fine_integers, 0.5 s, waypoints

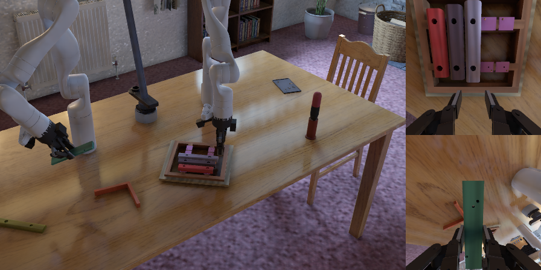R 303 -480 190, 0 54 -84, -83 47 30, 30. L 481 46 94, 0 0 -100, -72 70 0, 42. Camera 1622 -916 1126, -66 51 -55, 60 80 2
30313,-47977,18961,-13153,24611,7162,3045,48122,4592,9381,12242,-28929,-3,4188

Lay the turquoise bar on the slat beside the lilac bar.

38880,-36741,23075,-13639,21054,9603,10,50229,3489,11413,12380,-28587,710,4589
